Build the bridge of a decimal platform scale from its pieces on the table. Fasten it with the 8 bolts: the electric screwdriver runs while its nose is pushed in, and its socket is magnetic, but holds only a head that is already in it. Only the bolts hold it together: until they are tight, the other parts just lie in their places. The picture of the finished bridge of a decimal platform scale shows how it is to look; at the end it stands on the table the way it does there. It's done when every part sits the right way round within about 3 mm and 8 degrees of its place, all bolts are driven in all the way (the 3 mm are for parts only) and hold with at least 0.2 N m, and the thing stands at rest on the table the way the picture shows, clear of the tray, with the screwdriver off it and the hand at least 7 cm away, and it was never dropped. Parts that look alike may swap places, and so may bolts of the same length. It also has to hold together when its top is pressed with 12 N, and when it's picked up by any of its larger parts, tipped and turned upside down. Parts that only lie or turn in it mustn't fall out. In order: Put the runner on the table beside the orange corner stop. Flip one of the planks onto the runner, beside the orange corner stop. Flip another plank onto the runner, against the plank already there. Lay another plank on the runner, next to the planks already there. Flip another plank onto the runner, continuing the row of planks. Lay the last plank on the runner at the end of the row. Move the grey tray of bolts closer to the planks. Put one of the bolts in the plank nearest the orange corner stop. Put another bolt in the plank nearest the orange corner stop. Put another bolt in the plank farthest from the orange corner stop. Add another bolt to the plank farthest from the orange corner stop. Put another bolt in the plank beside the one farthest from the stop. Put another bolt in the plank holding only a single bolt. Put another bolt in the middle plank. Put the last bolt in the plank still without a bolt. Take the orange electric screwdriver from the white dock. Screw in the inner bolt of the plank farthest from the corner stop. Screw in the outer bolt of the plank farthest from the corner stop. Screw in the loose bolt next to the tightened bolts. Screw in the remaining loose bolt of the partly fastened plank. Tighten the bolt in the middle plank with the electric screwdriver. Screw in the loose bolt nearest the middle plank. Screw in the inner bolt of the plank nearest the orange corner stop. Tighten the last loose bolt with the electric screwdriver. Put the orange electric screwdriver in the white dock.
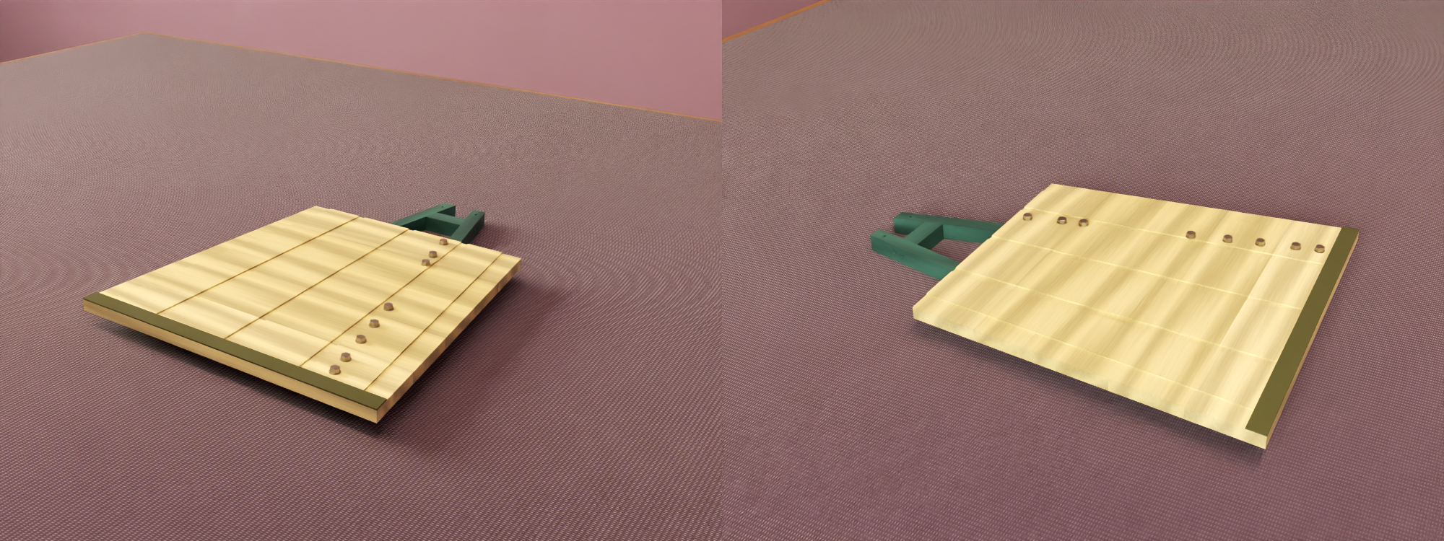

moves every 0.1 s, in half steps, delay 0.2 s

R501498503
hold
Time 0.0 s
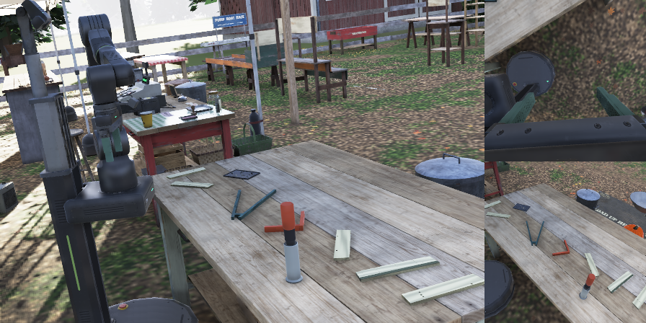C516 R394598639501600500501500400110e373506723

R499500502
R499500502
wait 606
R505502507500502500460
R515514523500510500500
R531526542500518500500
R544538559500526500500
R553544570500532500500
R555548574500534500500
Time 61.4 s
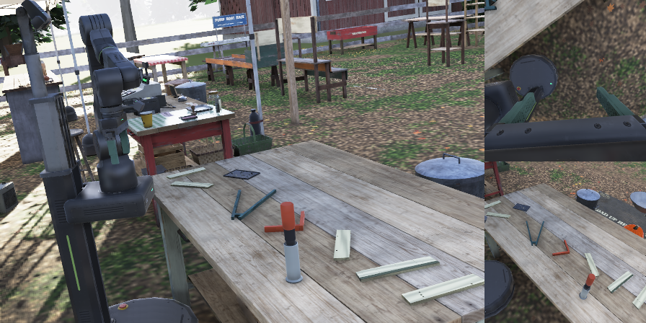C516 R398602644500600500492500400100e373505725

R556548572500534500500
R556548572500534500500
R555548574501534498500
R554548576501536498500
R555548574501536498500
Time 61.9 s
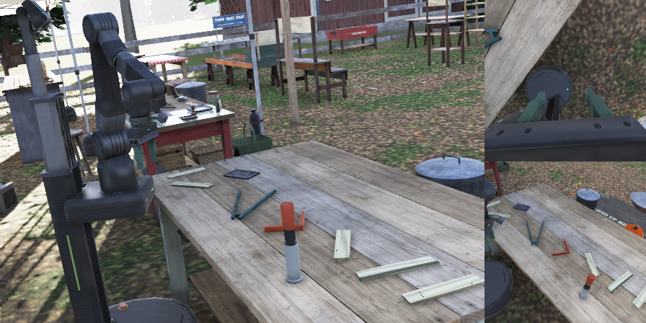C516 R414616664500600500461500408070e376505730

R555550574500534500500
R555550574500534500500
R556550572499534497500
R556550572501534498500
R555550574501534498500
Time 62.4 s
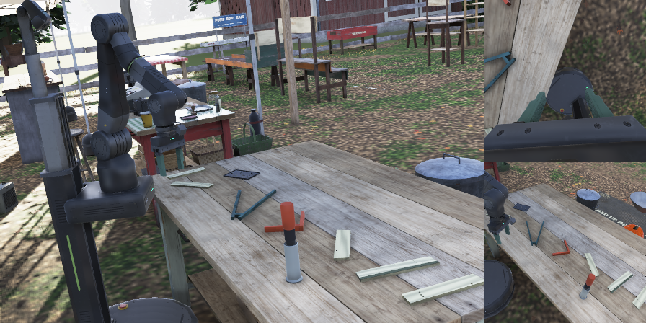C516 R429629683500600500433500426070e384506732

R558550573501534498500
R556548572501534498500
R556548572501534498500
R556548572501534498500
R556548572501534498500
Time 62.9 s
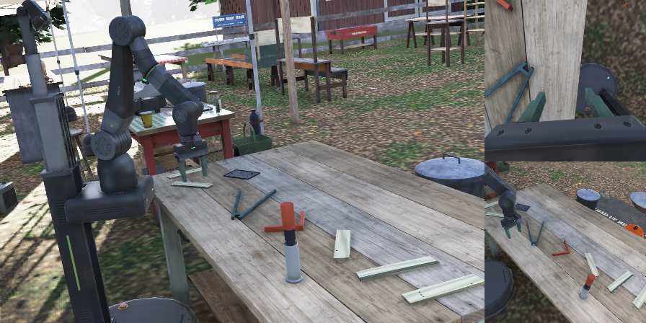C516 R444643702500600500413500451070e398509734

R556548572501536498500
R556548572501536498500
R556548572501534498500
R554548571500532500500
R552546567500532500500
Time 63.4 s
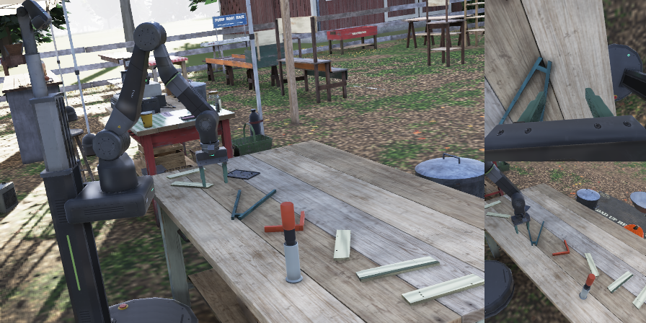C516 R459656722500600500402500482070e416517741

R547540559501528498500
R534528543501520498500
R521516526503514499500
R508506511
R501502503
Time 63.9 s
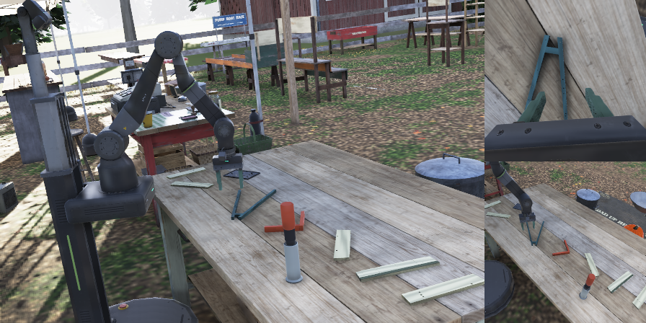C516 R471667737500600500400500506070e430526751

hold
hold
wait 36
R498502499498500499494
R498520499
R499542497
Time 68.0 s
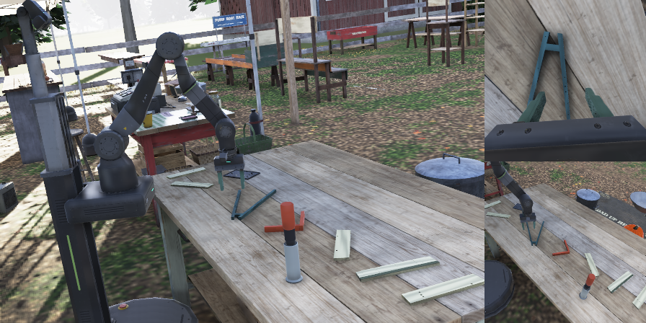C516 R472668738500600500400500508070e431527751

R502558496500500500494
R500564496
R499552497501500498494
R498534499
R498522499500500500494
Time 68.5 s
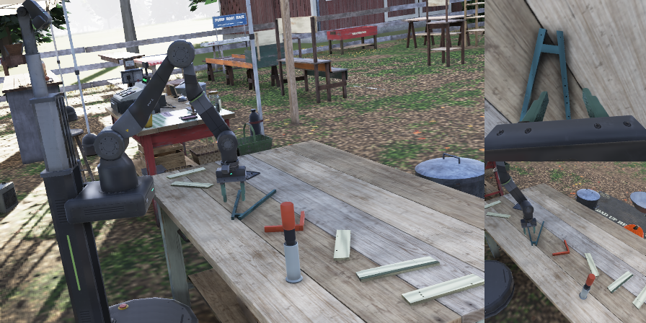C516 R473681737500600500400500508054e440535752

R498518499
R498516499500500500494
R498514499
hold
hold
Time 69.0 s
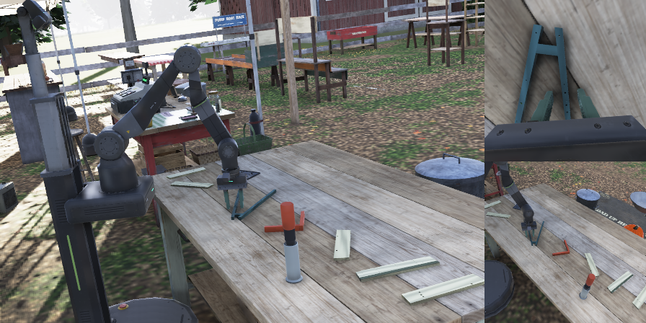C516 R472687737500600500400500508042e445541752

R497498501501500498494
hold
R498500499500500500494
hold
R500498500500500500494
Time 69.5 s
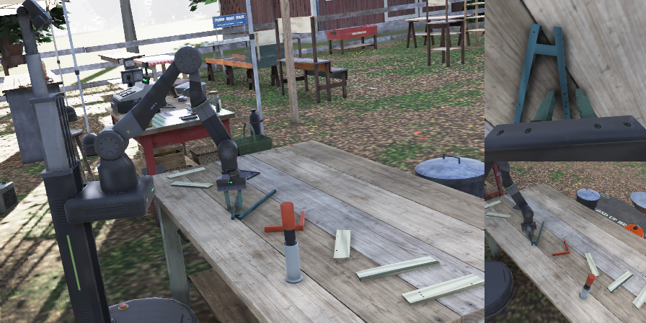C516 R472688737501600500400501508030e445542752

hold
R498498499500500500494
hold
R497500501500500500494
hold
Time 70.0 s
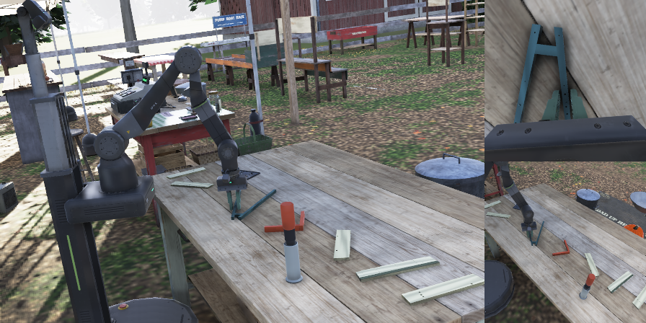C516 R472688737500600500400500508018e445542751

R500498500500500500496
R500498500
R498498499498500499497
hold
hold
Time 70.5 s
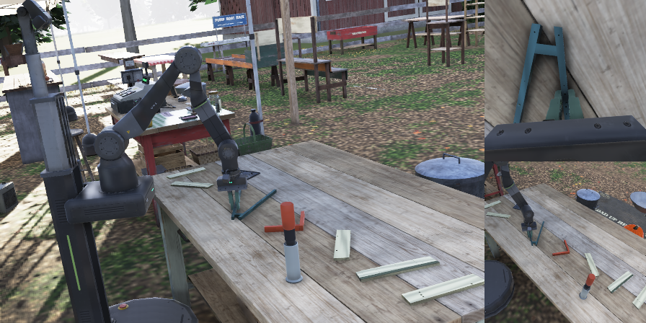C516 R473688737500600500400500508010e446542752

hold
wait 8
R503482499500498500500
R505458498500494500500
R515452492500484500500
R530464484500472500500
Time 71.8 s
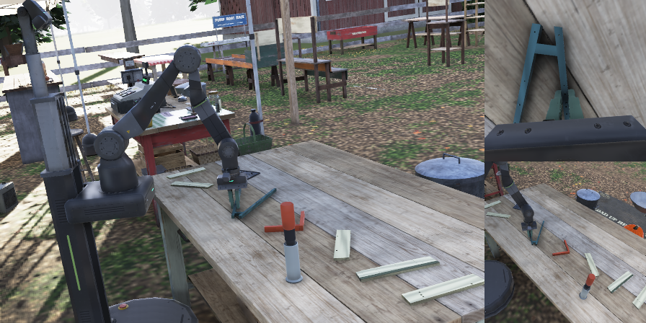C516 R473685737500600500400500507010e445541752

R544480479500466500500
R546490478500464500500
R545496477501464498500
R545496477501464498500
R544496479500462500500
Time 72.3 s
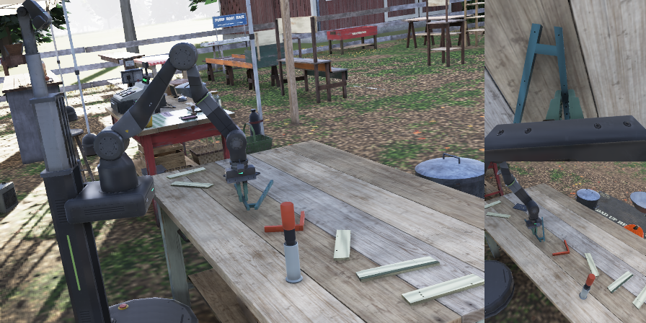C516 R483678732500600500402500479010e442538748

R544496479500462500500
R545496477501464498500
R545498477501464498500
R542496478500464500500
R542496478498464499500
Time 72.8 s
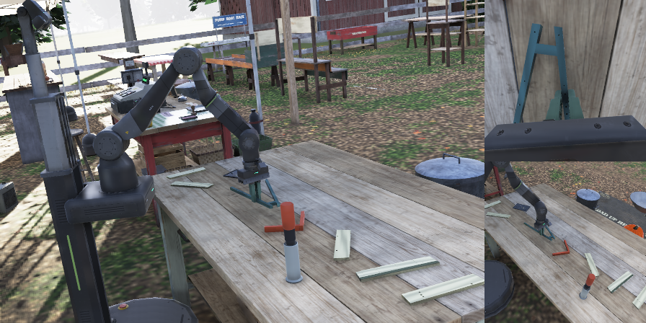C516 R495678726501600501416501446010e446542744

R544496479498462499500
R544496479500462500500
R544496479500464500500
R544496479501464498500
R544496479500464500500
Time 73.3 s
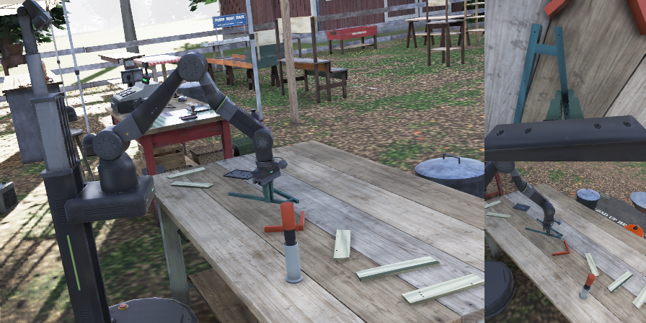C516 R507677719500600500439500420010e450548741

R542496478500464500500
R544496479500464500500
R544496479501464498500
R537498483501468498500
R527498486498476499500
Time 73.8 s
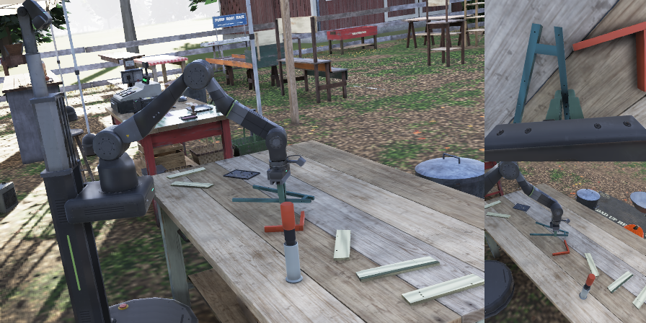C516 R520677714500600501470501405010e454555737

R515498492498486499500
R505496498500494500500
hold
hold
hold
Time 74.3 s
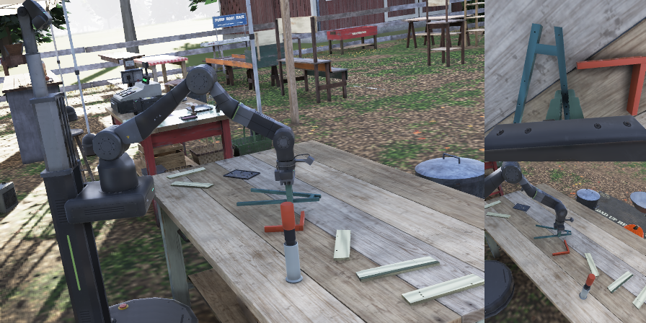C516 R525676711501600500486501401010e457559735

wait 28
R489508495
R474524485
R469534482
R478536487
R488532492
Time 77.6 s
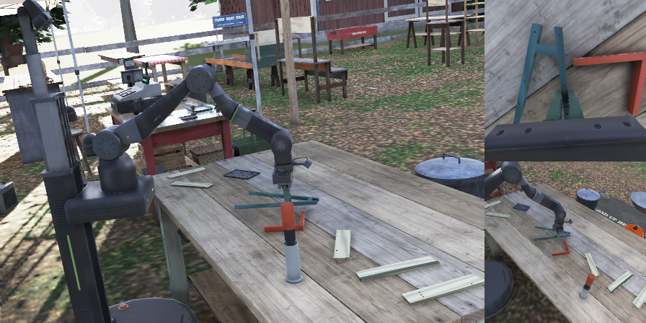C516 R522680709501600501485501401010e457560734

R494526495
R496518494
R497508492500500500526
R498502495
hold
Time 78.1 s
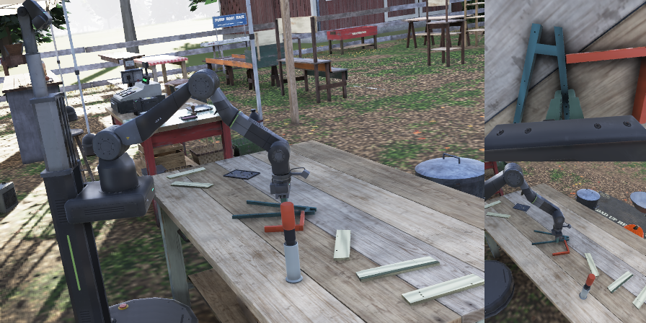C516 R520688706501600500485501401010e458563732

R498500499
hold
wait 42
R496492503
R494470508500498500500
R486454524
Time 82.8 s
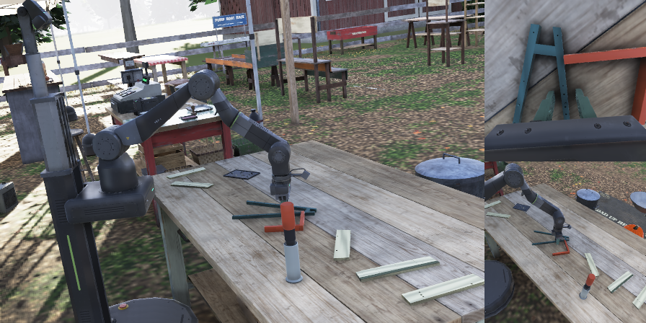C516 R520688706500600501485501401036e459564732

R471460555501496503500
R457476579500492504526
R451486592500490504500
R449490595500490504500
R447492594500490504500
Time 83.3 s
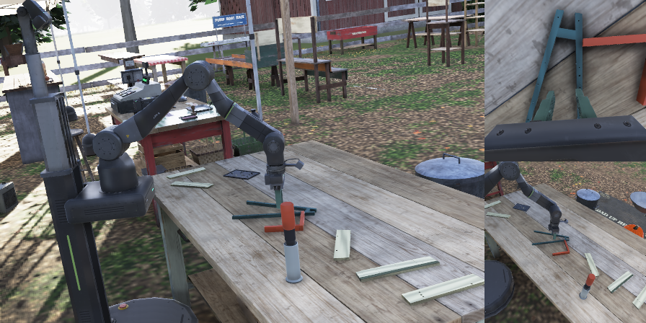C516 R514680716499600501489501401036e454555738

R447494594500492504500
R446494596502492505500
R446494596502490505500
R447494594500490504500
R447494594500492504500
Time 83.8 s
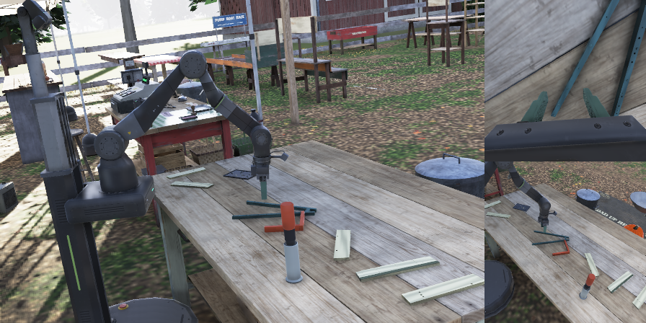C516 R500678742495600500498500400062e449546754

R447494594501492507500
R448492593501490507500
R446492592499490506500
R445494591499490506500
R446496592500490509500
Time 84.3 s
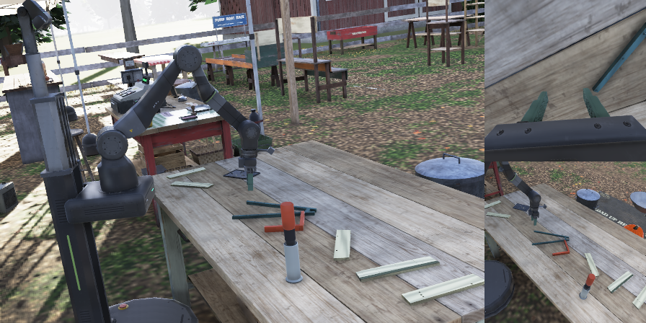C516 R487677768490599500506500400062e442541771

R447496590500492509500
R448494593500492509500
R447492594501490512500
R448492593500490513500
R447492590498492513500
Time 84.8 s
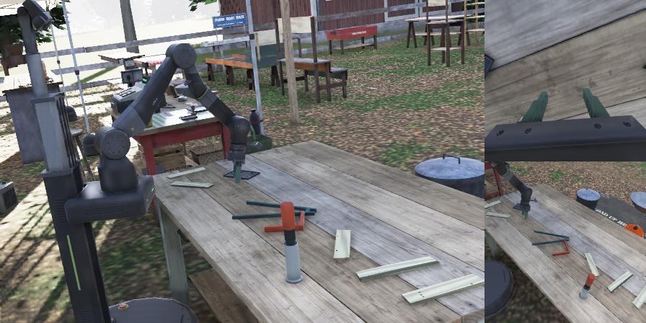C516 R473676794483598497515500401062e434540787

R445490591497492514500
R445490591497490516500
R446492592497490516500
R446494592497492516500
R445494591497492516500
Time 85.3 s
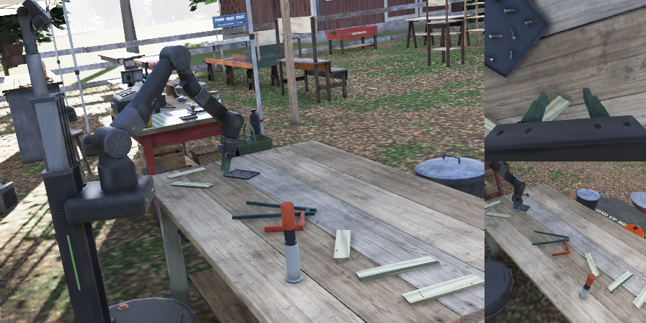C516 R458674819470595493524500403062e426543802

R445492591496492518500
R443490590496490518500
R443490590496490518500
R445490589496492518500
R446492587494492517500
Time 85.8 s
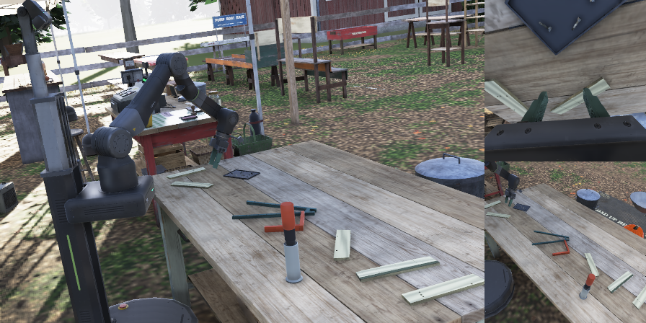C516 R444672845457589485532500405062e419551817

R445492589494492517500
R445490589494492517500
R448490584495492515500
R452492575496492513500
R465494554497494512500
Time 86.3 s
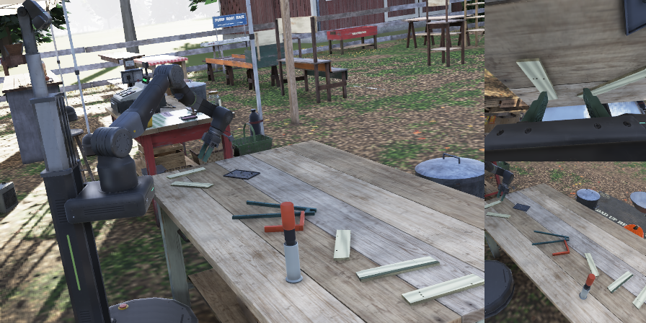C516 R430670870445580476540500408062e412564831

R479496534496498507500
R490498515
R496498503502500501500
hold
R499498497500500500500
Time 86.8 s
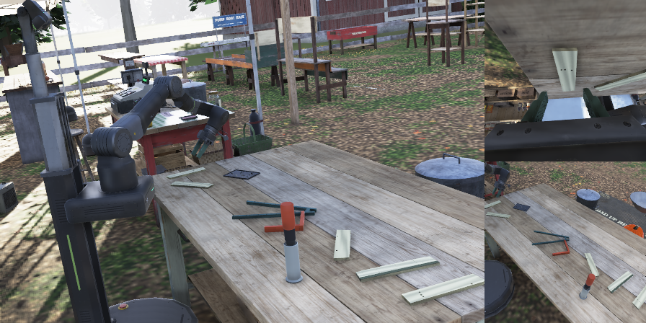C516 R422669884440574470544500410062e409576838

hold
hold
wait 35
R499500497
R493518492
R487544485
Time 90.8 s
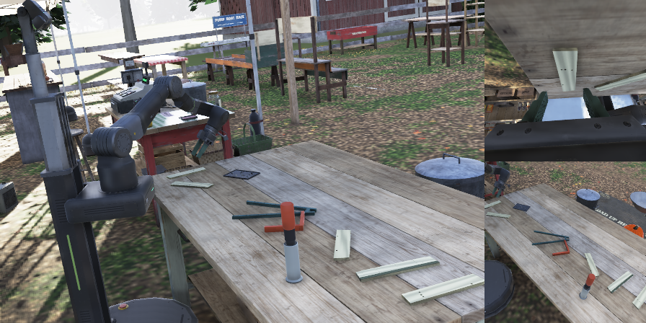C516 R422669883440574471544501410062e409576838

R482560482
R480562481500498500500
R485548486
R493530492
R497518496
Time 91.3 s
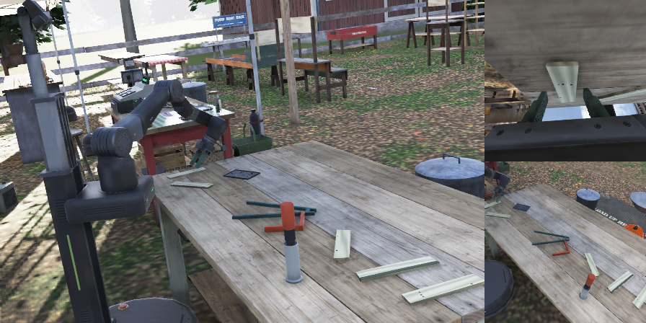C516 R418682880440574470545500411062e408580839

R499514497
R499508497
hold
R498498499500500500495
hold
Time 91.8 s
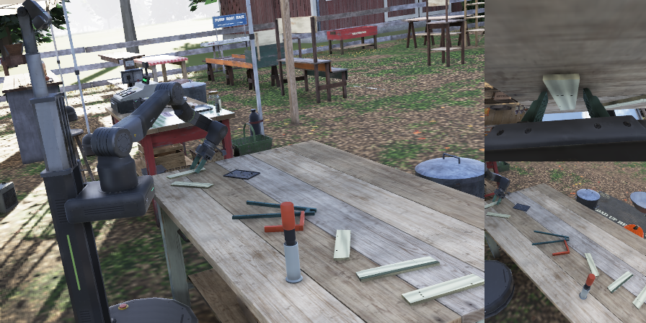C516 R418686879440574470545501411062e409583840

hold
R497498496502500501495
hold
R499498497500500500495
hold
R498500499501500498495
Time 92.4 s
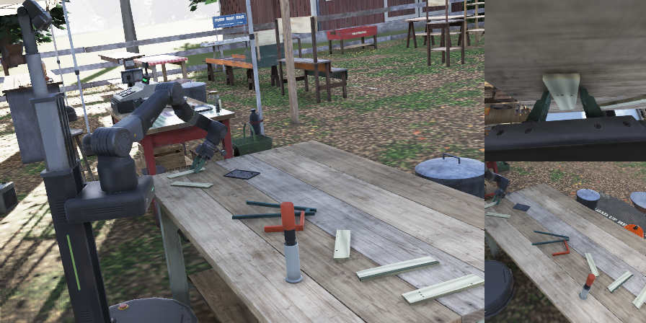C516 R418686879440574470545501411052e409583840

hold
R498498499500500500495
hold
hold
hold
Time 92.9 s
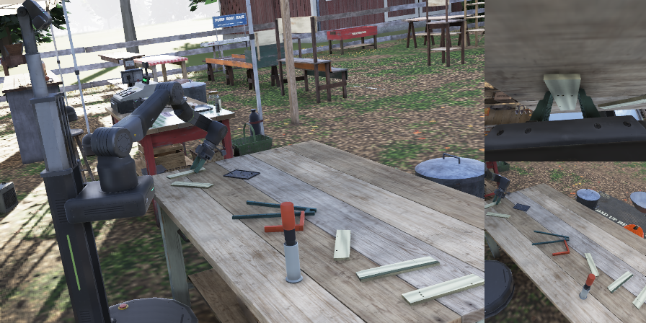C516 R418686879440574470545501411044e408583840

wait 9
R499492497
R501474494501500498500
R507456481503496495500
R517448452508492488500
R524452427511488481500
R531456413515484478500
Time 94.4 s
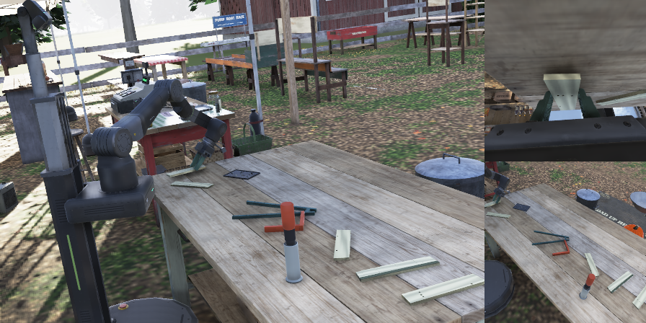C516 R419682878442576470546501411044e408577839

R534460408516482477500
R536460404517484475500
R536458404519484476500
R536462404520482477500
R536466404520482477500
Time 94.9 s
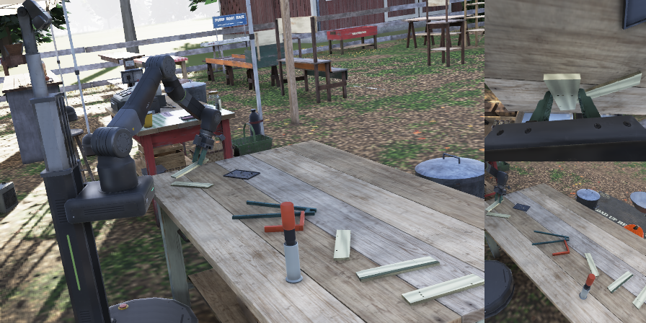C516 R427671855462589476557502418044e406549825

R536468404522484477500
R536470404522484477500
R536470404523484480500
R535472406523484480500
R536472404526484479500
